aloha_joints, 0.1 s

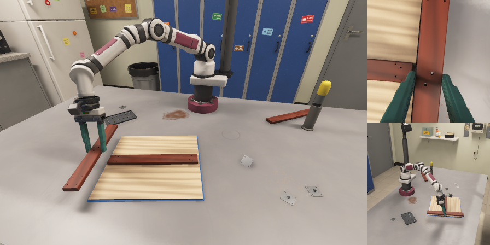R joints 31 63 54 -3 63 108, 528 -260 65, 25 7 -97, 29 -96 0, 40. Camera 867 158 434, -81 -26 -52, -29 96 -2
[0.536, 1.099, 0.939, -0.059, 1.095, 1.893, 0.50]

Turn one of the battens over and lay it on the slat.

[0.526, 1.076, 0.993, -0.043, 1.057, 1.906, 0.38]
